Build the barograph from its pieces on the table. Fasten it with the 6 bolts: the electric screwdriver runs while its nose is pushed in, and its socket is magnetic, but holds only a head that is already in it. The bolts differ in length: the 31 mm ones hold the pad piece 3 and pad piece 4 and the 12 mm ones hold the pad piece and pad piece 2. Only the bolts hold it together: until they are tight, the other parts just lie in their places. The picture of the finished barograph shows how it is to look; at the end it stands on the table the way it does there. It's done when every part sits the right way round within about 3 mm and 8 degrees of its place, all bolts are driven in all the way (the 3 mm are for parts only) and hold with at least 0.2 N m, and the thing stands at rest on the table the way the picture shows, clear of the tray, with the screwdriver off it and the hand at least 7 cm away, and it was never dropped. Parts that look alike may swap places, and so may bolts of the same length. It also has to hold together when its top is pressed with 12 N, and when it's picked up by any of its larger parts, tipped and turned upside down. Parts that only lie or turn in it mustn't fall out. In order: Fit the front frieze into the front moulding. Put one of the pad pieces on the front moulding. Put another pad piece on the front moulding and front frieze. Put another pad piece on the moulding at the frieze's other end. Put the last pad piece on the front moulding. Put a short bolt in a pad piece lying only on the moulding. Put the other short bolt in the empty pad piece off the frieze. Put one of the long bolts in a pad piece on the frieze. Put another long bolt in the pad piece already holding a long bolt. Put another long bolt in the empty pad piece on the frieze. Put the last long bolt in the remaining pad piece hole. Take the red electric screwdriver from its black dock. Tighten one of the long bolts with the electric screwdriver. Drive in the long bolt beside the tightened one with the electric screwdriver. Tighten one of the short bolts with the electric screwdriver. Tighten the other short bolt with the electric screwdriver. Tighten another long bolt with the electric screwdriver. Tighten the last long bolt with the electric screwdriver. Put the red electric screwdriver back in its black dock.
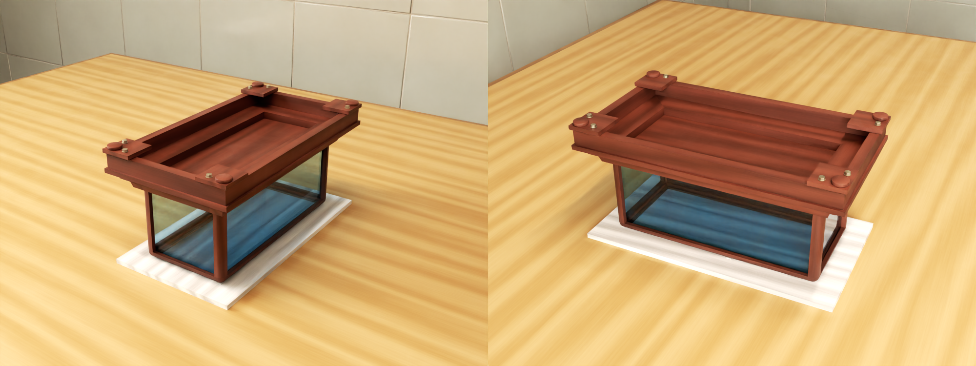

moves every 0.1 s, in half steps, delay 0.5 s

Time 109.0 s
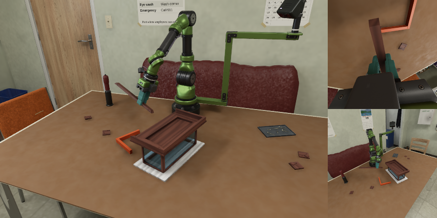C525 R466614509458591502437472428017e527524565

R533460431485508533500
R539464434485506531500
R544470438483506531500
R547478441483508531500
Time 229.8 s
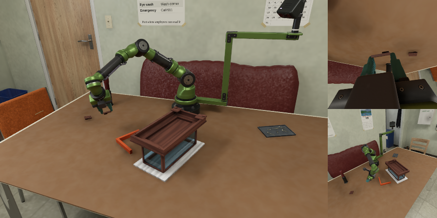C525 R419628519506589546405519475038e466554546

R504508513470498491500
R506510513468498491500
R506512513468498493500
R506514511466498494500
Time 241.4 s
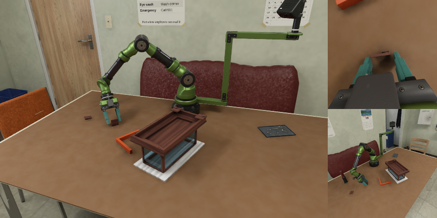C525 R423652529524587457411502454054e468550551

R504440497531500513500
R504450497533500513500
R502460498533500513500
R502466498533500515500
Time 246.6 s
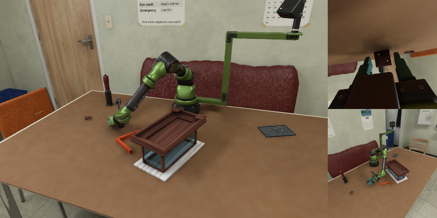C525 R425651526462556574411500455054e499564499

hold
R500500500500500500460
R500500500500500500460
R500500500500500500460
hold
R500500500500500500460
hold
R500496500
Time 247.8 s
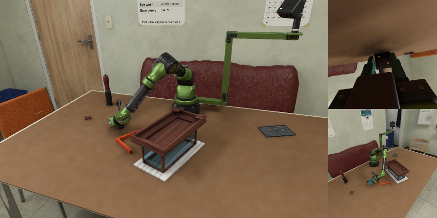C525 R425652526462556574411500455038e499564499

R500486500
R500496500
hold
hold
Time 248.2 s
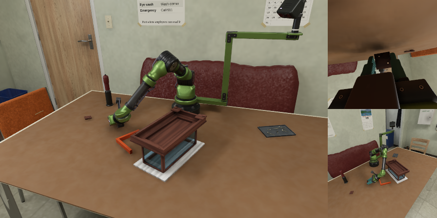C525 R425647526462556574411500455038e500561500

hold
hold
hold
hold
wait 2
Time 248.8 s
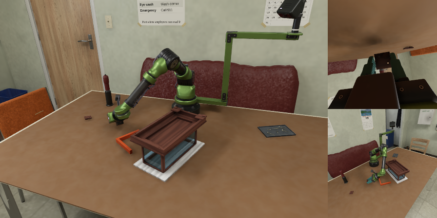C525 R425646526462556574411500455038e501560501

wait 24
R508490486492502503500
R519476470483508507500
R527466455475512510500
R529462446470514513500
R527460445468514512500
R523460445468514512500
R523462445467514510500
R523464443467514510500
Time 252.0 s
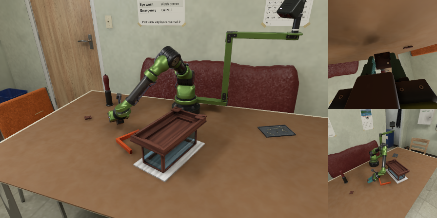C525 R428642521463561570409493459038e504555504

R523464443465514508500
R527466445465514508500
R531468442467514508500
R531472442466514506500
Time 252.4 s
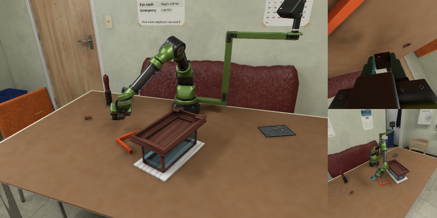C525 R434633509464573557407475472038e510546511

R528474440466514504500
R526474441466514504500
R526476439464514504500
R526478439464514502500
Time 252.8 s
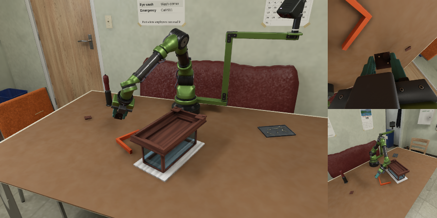C525 R441625495464585538407464493038e514539517

R526478439466514502500
R528478440466514502500
R529480442465514500500
R527484443465514498500
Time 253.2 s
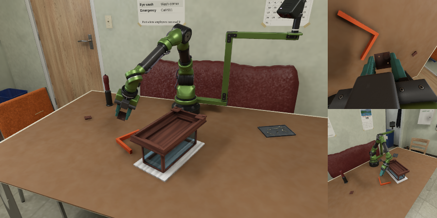C525 R447619481464592519409462513038e517535523

R525484443465514498500
R525486443465512498500
R527488443465512498500
R529490442465514496500
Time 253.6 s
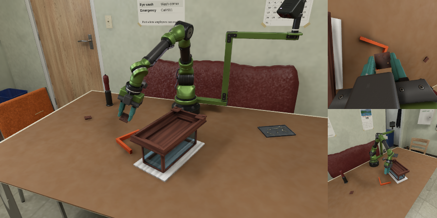C525 R453615470465594501411466530038e519533526

R530490440464514494500
R528488438464514494500
R520502452473512495500
R511524472483506497500
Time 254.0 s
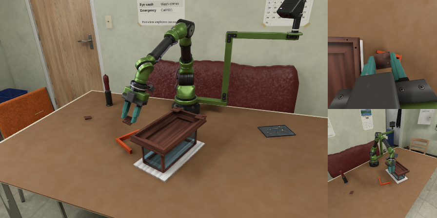C525 R458612457465592480415478547038e521532529

R504534487492502499500
R499530496
R498520500
hold
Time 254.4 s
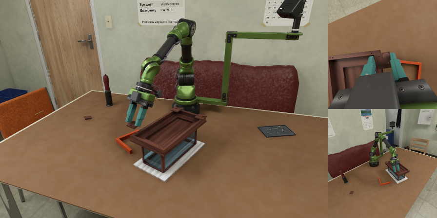C525 R465610444466585460420496560038e522532528

hold
hold
hold
hold
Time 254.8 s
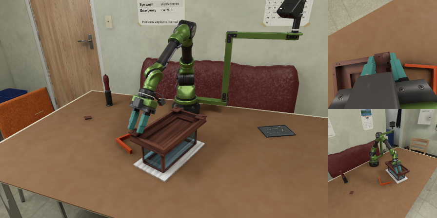C525 R465616442466583456421500562038e522533526

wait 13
R502502500
R504504499498500500500
R506504497
hold
hold
hold
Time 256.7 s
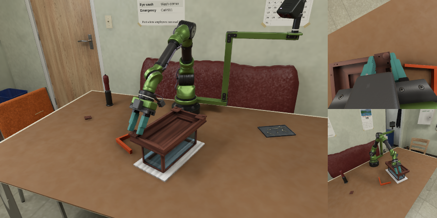C525 R465617442466583456421500562038e522533526

hold
hold
R500502500
R500506500
R500508502
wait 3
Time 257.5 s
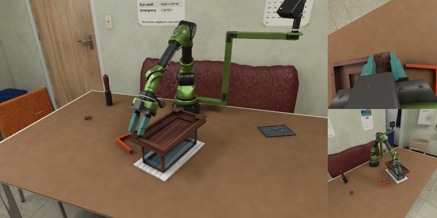C525 R466617441466583456421500562038e522533525

hold
R500504500500500500515
hold
hold
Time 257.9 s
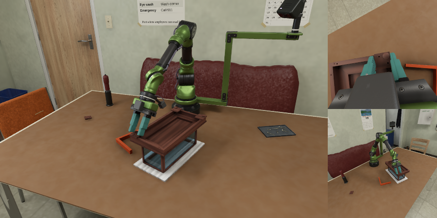C525 R466618441466583456421500562038e522533525

hold
hold
hold
hold
hold
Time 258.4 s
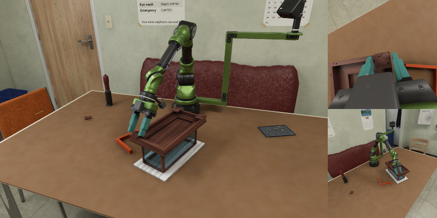C525 R466618441466583456421500562053e522534525

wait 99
R500498500
R500484500
R498468502500500500505
R490452512
R478440526498504500500
R461436547498506498500
R450440565496506499497
R444450575496508501500
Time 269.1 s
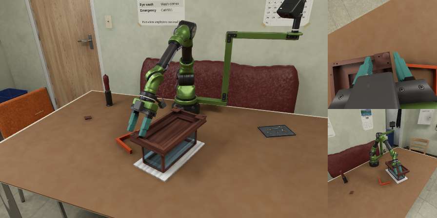C525 R466616441466583456421500562053e522533527

R444462575496510501500
R438474578496510501507
R433480581494508501500
R431484583494508501500
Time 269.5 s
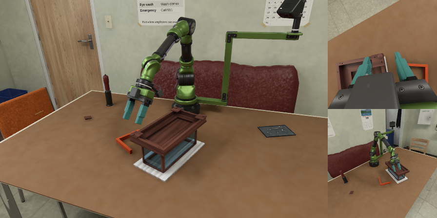C525 R460603449465582455423502564058e521528538

R431488585496510501500
R435494582494510503500
R439504580494510503500
R440510577496510503500
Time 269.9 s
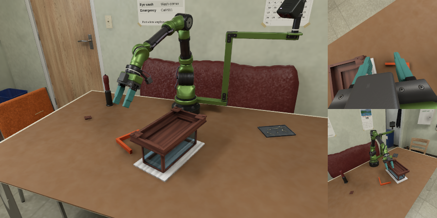C525 R446595466461580455427504569055e519526548

R440512577496510503500
R444518575495510505500
R447522568495508505500
R446524566497508505500
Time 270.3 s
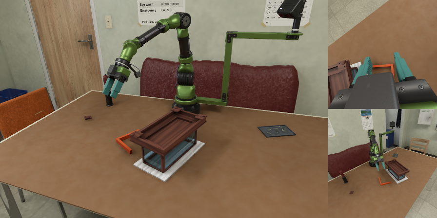C525 R430593486457577454433507574055e517525553

R447528568497508505500
R447530570497508505500
R447534570497508505500
R447544568497508505500
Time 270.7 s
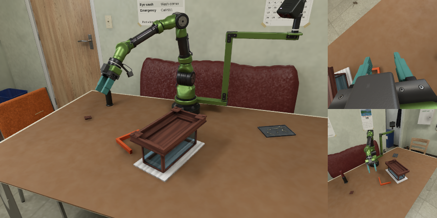C525 R419596501452575454438508578055e514526552

R445552568497508507500
R441556569497508507500
R441558571499510506500
R447560570499510506500
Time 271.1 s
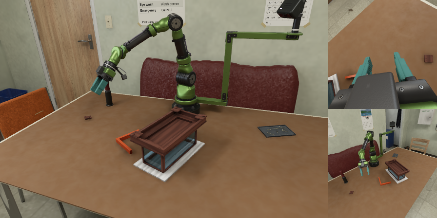C525 R406602516447572455442508581055e505528549

R452564565497508507500e431542500
R455570558497508507500
R460574551499508506500
R469576542499506504500
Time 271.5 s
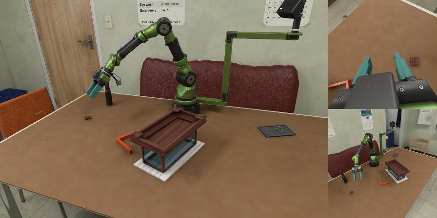C525 R392616533440568457448508585055e490534547

R477572530
R486558515500502502500
R495540505
R500520500
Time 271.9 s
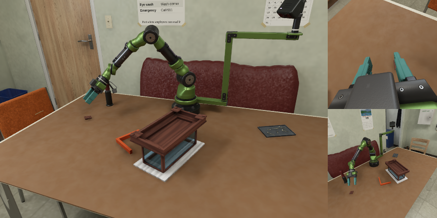C525 R382631546435565460453507588055e475544548

hold
hold
R500500500
hold
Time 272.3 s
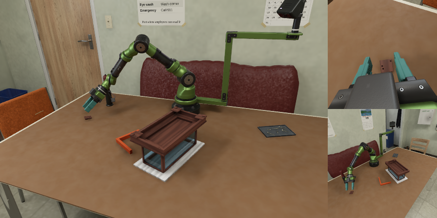C525 R378644550433563461455507589055e466553548

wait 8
R500508500
R502522500
R502528502498500498500
R502528502e486520492
R502520500
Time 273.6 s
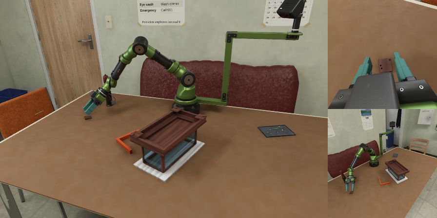C525 R378645550433564461455507589055e466553548

R500516498e493516485
R500510500
hold
hold
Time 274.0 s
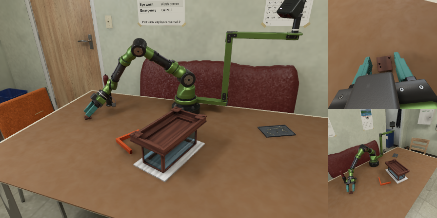C525 R379651550434564460455508589055e463557548

R500500502500500500460
R500500502500500500460
R500500500500500500460
hold
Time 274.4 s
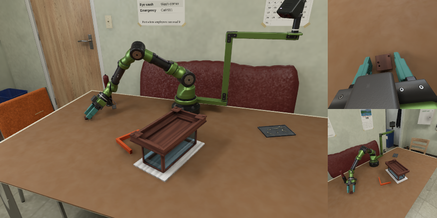C525 R379652550434564460455508589055e462559546

R500500500500500500460
R500500500500500500490
R500500500500500500490
R500494500500500500490
R500484500
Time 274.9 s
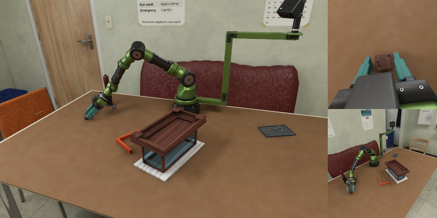C525 R379652550434564460455508589039e462559546

R500476500
R502472500
R502476500
hold
hold
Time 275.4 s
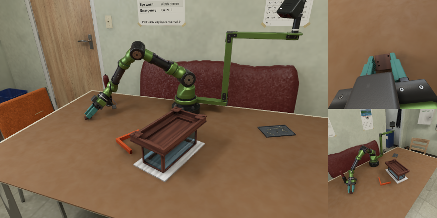C525 R379651550434564460455508589038e463558546

hold
hold
hold
hold
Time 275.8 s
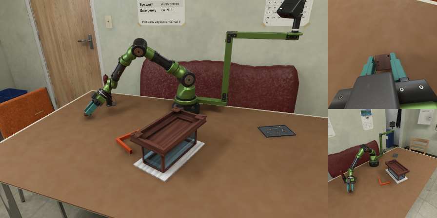C525 R379646550434564461455508589038e465555546

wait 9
R509500494494502491500
R520500488486504480500
R528498487483504472500
R530498487481504471500
R530498487481506471500
R530500487482506469500
